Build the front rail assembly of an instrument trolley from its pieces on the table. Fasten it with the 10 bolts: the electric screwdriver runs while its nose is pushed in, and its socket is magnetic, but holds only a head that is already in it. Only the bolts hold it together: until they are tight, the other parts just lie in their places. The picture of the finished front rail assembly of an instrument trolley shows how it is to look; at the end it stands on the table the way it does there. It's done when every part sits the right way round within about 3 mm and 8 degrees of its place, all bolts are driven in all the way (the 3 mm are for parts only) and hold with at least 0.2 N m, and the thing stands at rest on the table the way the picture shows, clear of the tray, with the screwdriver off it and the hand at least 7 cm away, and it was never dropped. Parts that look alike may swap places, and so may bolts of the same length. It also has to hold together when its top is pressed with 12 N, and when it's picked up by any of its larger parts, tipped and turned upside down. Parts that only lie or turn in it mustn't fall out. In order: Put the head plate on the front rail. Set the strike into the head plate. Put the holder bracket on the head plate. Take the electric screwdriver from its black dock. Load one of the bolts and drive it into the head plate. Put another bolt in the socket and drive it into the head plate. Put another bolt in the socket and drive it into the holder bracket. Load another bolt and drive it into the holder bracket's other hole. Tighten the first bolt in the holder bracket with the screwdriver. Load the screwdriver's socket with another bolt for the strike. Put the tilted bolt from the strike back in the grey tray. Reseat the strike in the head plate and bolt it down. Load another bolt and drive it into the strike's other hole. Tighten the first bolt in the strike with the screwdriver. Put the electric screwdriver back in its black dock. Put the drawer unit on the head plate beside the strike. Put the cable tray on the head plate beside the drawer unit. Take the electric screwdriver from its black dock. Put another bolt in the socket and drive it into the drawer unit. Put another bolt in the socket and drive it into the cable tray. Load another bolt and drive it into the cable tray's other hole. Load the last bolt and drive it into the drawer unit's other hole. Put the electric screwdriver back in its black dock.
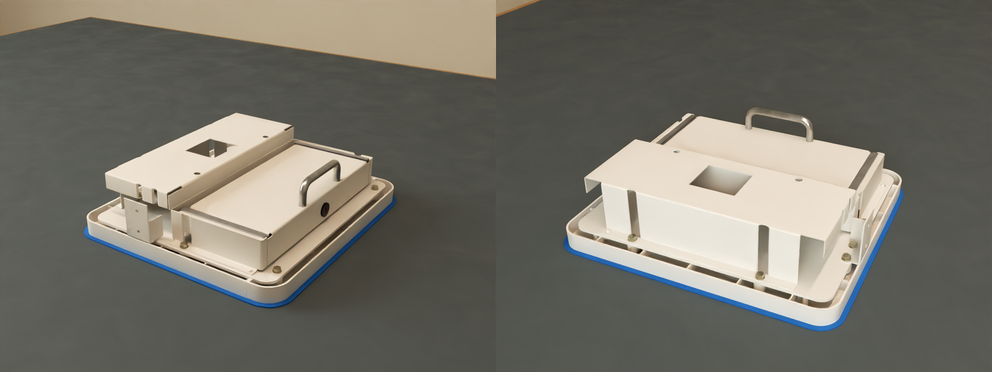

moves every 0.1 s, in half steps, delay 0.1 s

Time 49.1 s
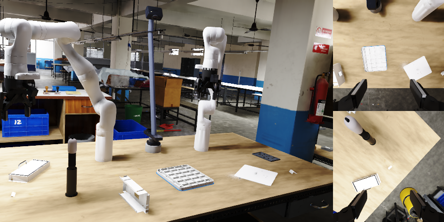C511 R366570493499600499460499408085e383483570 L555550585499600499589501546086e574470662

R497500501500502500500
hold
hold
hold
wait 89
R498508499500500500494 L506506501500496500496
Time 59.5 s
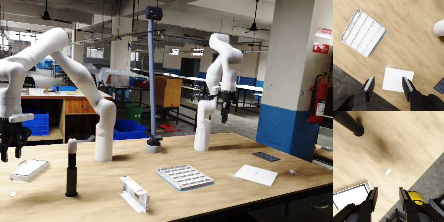C511 R361609491500600499459499409046e372493561 L583577585500600499533501594058e577471660

R499570497 L563560499498448499500
R498550499 L563560499498450499494
R498524499 L564560500498448499500
L564562501498448499494
L564560501498450499500
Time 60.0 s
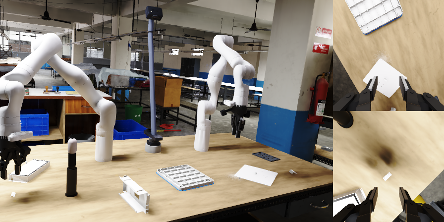C511 R360624491500600499459499409046e367499556 L600593585501600499485501599042e581473651

L565562502500450500494
L565560498500448500500
L564562500498448499493
L563562497498450499500
L564564500498448499494
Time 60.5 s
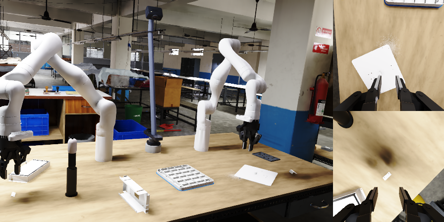C511 R360623491500600499459499409046e367499556 L617610585501600500441501581030e588478639

L563562499498448499500e528532447
L558560499498454499500
L535558497500472500500
L514548498500488500500
L503526499
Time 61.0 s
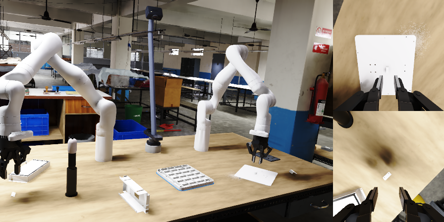C511 R360623491500600499459499409046e367499556 L630626585501600501415500553025e597487626

hold
L498500499
hold
hold
hold
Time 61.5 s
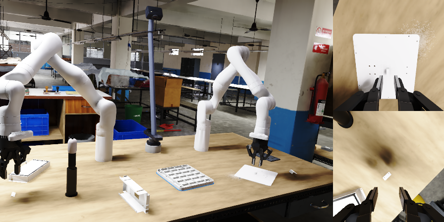C511 R360623491500600499459499409046e367499556 L630628585501600500415501553025e598489624

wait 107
L500502500
L502512501
L502524501
L504534502
L504534500
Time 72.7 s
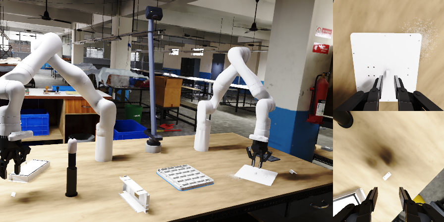C511 R360623491500600499459499409046e367499556 L631632585501600500415501553025e599490623

L503534504
L500526500
L500520500
L501512498498500499476
L500506500
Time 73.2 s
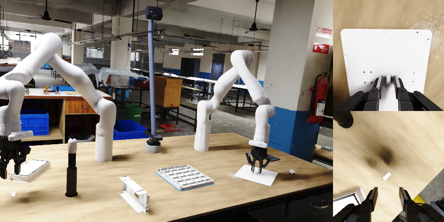C511 R360623491500600499459499409046e367499556 L631639585501600500415501553025e602494619

hold
hold
hold
hold
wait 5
Le529500518
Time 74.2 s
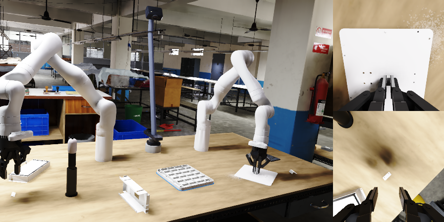C511 R360623491500600499459499409046e367499556 L631640585501600500415501553007e603494619

hold
hold
hold
hold
hold
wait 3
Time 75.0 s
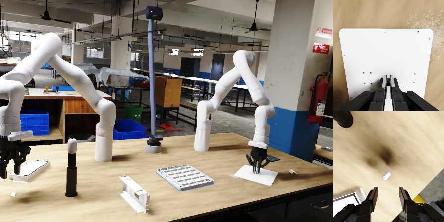C511 R360623491500600499459499409046e367499556 L631640585501600500415501553007e606494621

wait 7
L500498500
L500478500
L498456499
L480446491501492498500
L452454484501484498500
L425472482500480500500
L419482479500476500500
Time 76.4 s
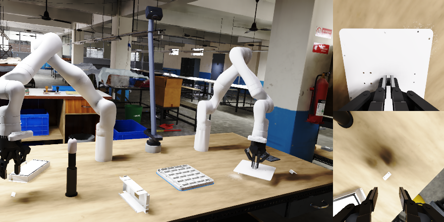C511 R360623491500600499459498409046e367499556 L626631584501600500412501548007e600489624

L417492478500474500500
L416496480500474500500
L416496480500476500500
L416496480500476500500
L416496480500476500500
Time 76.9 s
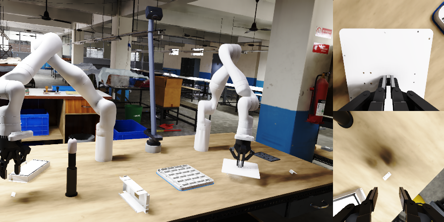C511 R360623491500600499459498409046e367499556 L604630579501600501403501525007e584487622

L417496478500474500500
L416496476500474500500
L418498477500476500500
L420498477500476500500
L417498478500476500500
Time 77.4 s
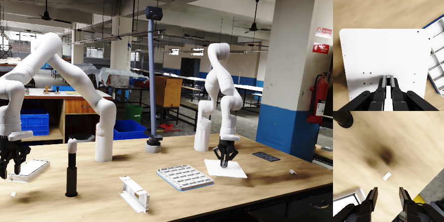C511 R360623491500600499459498409046e367499556 L582630573502600501400502500007e569488619

L418498477500474500500
L417498478500474500500e434514495
L417496478500474500500
L415496477500476500500
L415498477500476500500
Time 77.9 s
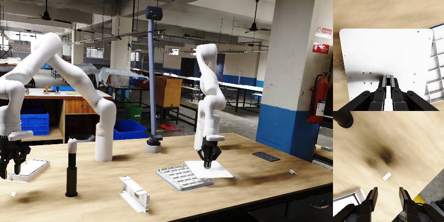C511 R360623491500600499459498409046e367499556 L559630567501600502403502475007e552491618

L416498476500474500500
L417498478500474500500
L425500482500476500500
L443508484498484499500
L465516490498490499500
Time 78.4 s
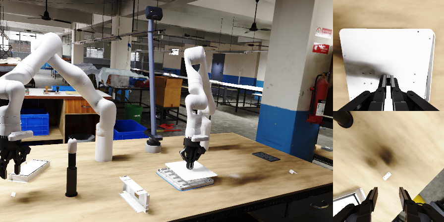C511 R360623491500600499459498409046e367499556 L537631562501600502412502452007e537496617

L485522495
L495518497
L500510500
hold
hold
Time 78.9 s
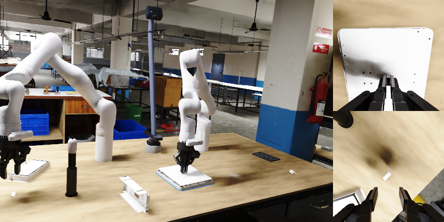C511 R360623491500600499459499409046e367499556 L532636560502600502414502448007e533500615

L501494498500498500500
hold
hold
hold
hold
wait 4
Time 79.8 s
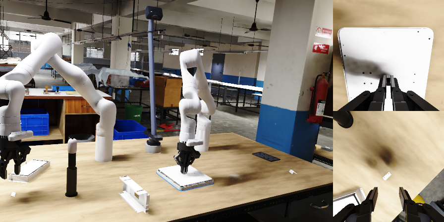C511 R360623491500600499459499409046e367499556 L532636560502600501415502448007e533500615

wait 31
L501500503
L500504504503500499500
L500504504
hold
hold
hold
hold
hold
hold
hold
hold
hold
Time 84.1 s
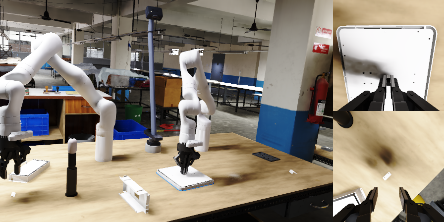C511 R360623491500600499459499409046e367499556 L532637561502600503415503448007e532501614

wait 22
L500496500497500501500
L500496500496500503500
L500498500
L501500498
L499504502
L499504502
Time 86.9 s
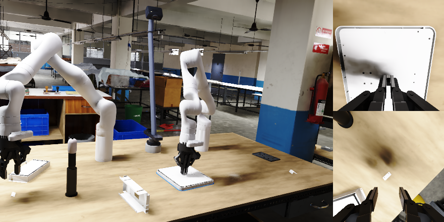C511 R360623491500600499459499409046e367499556 L532638561501600501415501448007e533500615

hold
hold
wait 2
Le514498493
hold
hold
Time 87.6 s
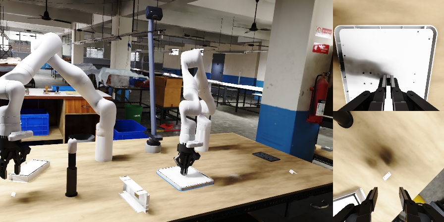C511 R360623491500600499459499409046e367499556 L532638561501600501415501448007e534500614

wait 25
L500504500500500500515
hold
hold
L500500500
L501492498
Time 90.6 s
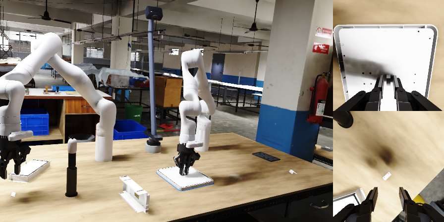C511 R360623491500600499459499409046e367499556 L532638561501600501415501448020e535500614

L501486498
L501482498
hold
L499498502
hold
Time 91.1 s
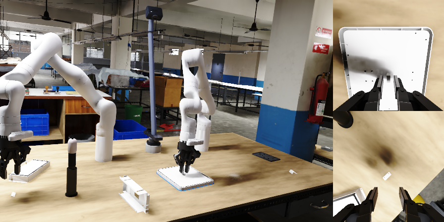C511 R360623491500600499459499409046e367499556 L532636561501600501415501448023e535498615

hold
Le511498496
hold
hold
hold
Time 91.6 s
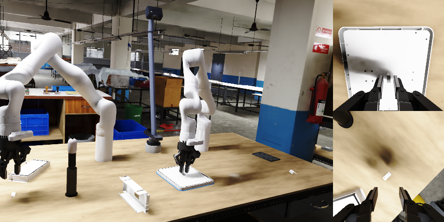C511 R360623491500600499459499409046e367499556 L532636561501600501415501448023e536498615

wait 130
R502506501500490500500
R502516501500474500500
R501522503500466500500
R501522503500464500500
R503522499500464500500
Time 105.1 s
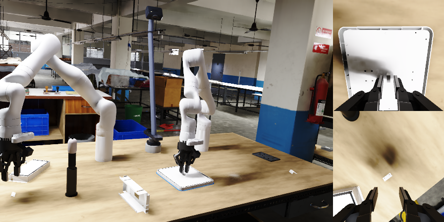C511 R360626491500600499474499404046e365501556 L532636561501600501415501448023e536498615

R503524499500464500500
R502522501500464500500
R504522502500464500500
R502522501500464500500
R501524503501464498500
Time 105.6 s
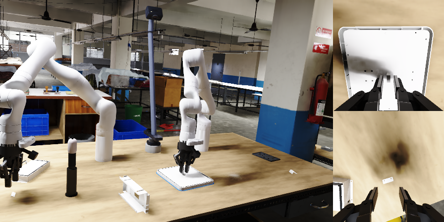C511 R361632491500600498508498400046e361505555 L532636561501600501415501448023e536498615

R500524500500468500500
R502532501500472500500
R504534500500480500500
R500532500500490500460
R500522500500498500460
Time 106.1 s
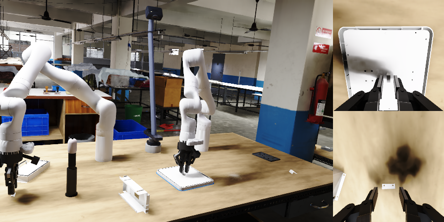C511 R361640491501600499535499406046e356511553 L532636561501600501415501448023e536498615

R500510500500500500460
R500502500500500500467
hold
hold
hold
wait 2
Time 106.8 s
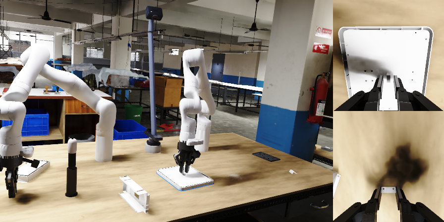C511 R361642491501600499536499407030e356513552 L532636561501600501415501448023e536498615

hold
Re528482487
hold
hold
hold
hold
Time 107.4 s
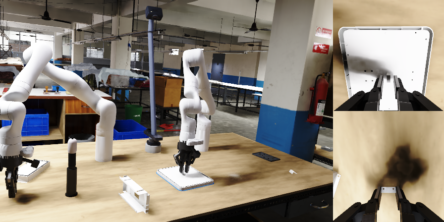C511 R361642491501600499536499407030e359510550 L532636561501600501415501448023e536498615

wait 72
R500500500 L500498500
R502482501 L500482500
R502458501 L501458498499500502503
R499432497 L498444495492500512500
R496420498 L498446495488500525500
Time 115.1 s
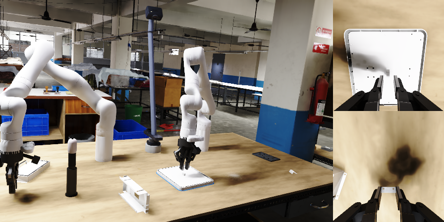C511 R362636492501600499536499407030e360508552 L532630561499600500415499448023e538496617

R498408499 L498458495485502531500
R500400500 L496468494483502532494
R500398500 L495476496484502530500
R500398500 L500478496484500528500
R500398500 L498478495487502527500
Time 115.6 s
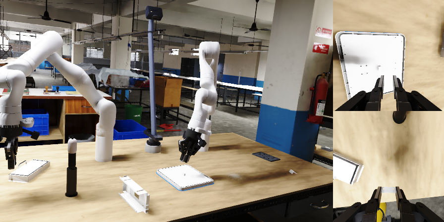C511 R361611492501600499536498407030e366497561 L531620559473595486418470451020e558486623

R500398500 L500480496488502525500
R500398500e519478520 L498480495486500524500
R500398500 L499484497487500523500
R502398501 L499484497490502522503
R506400501503504499500 L499484497490502522500e570510498
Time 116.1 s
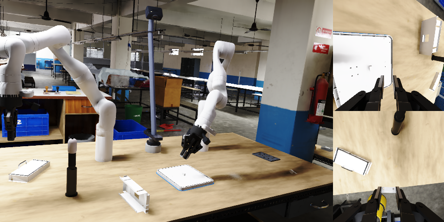C511 R361583492501600499536498407030e373489568 L530615558454586476426449457019e578485624

R522406506504512495500 L497484496489500523497
R536416513507522494500 L499486497489500523500
R553438519509532491500 L500484496488502521500
R566464520510538489500 L498482495488502521500
R569484522512540488500 L497484496489502523500
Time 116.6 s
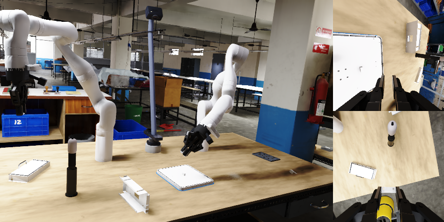C511 R371562495507600502517501402030e380485569 L530611557439573469437431464017e596488624

R571492523512540488500 L499484497489500523500
R568498526512540488500 L500482496487500523500
R568498526514540489500 L499480497486502524503
R568498526516540490500 L499480497485502526500
R570500525516540490500e513494506 L498476495484500530497
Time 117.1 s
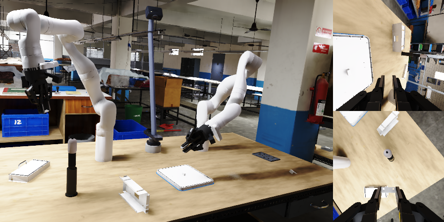C511 R389560501518598509481513403030e387481570 L529606556425554462453416473017e615497623

R570498525516540490500 L498474495482500533500
R568500524518538491500 L498472495479502534493
R570500525520538492500 L494468493478502536500
R572500525521538492500 L490470489479500539500
R572498525521538492500 L478482485484500528500
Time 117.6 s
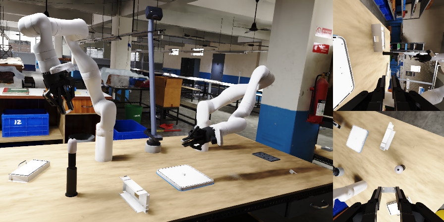C511 R409560508531594516449531420030e392479572 L528598554413522456480402490013e635516619

R569498526521538492500 L467496482
R569498526523538493500 L471500486
R570498525525536494500
R570498525524536496500 L500504500
R570498525526536497500
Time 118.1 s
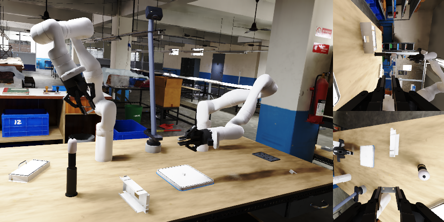C511 R426560514542588522429547447030e398477573 L523596551412512455489401495013e638527613

R572500525527536495500
R572500525529534496500
R572498525528534498500
R573498528529534499500
R573498528532534498500
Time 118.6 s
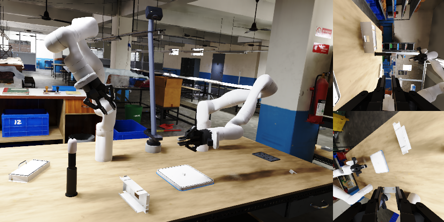C511 R446559521552580529419557486030e403475574 L523597551412512455489401494013e638527613

R574498526532534498500e509498500
R575498525534532498500
R577498525534532498500
R576498527536530499500
R576496527535530501500
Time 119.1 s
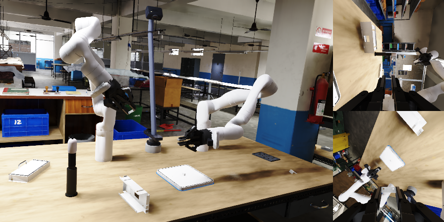C511 R468559528564569535423555533030e407475573 L523597551412512455489401494013e638527613

R575498529537530502500
R577500530539530501500
R579500529542530500500
R581500530543528503500
R579506529543526503500
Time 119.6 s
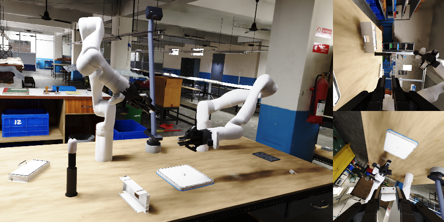C511 R487559535572557539435537567030e411475571 L523597551412512455489401494013e638527613

R580516527543524503500
R572540525541522502500e503520446
R560564522534518503500
R538584514521512501500
R518596509511506501500
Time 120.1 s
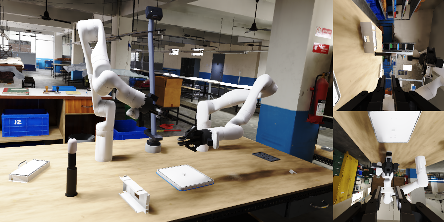C511 R508569543579543543451503587030e414479559 L523597551412512455489401494013e638527613

R505602503
R500602500
R498590499
R498574499
R500546500
